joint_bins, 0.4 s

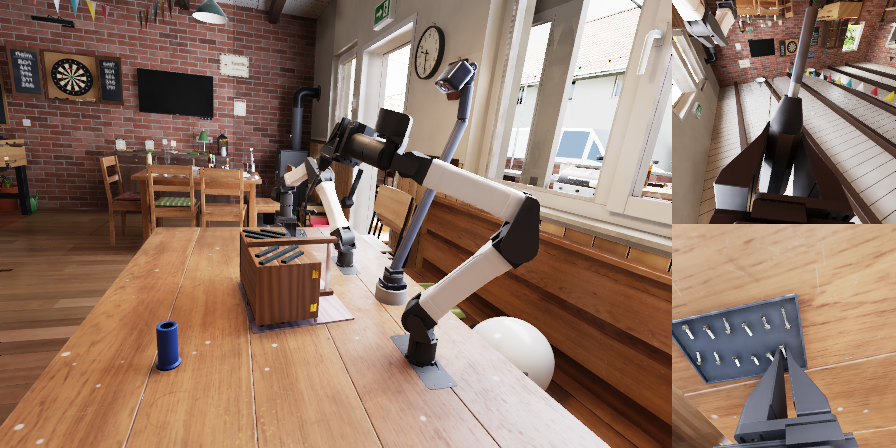R joints -64 36 81 63 90 -61, 199 -676 15, 0 0 -100, 6 100 0, 8. L joints 37 -39 113 5 59 -8, 249 55 439, 36 -92 18, 89 39 24, 34. Camera 474 923 483, -28 -93 -24, -96 27 7

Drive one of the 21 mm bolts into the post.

130 122 128 128 128 131 73 128 128 128 128 128 128 82
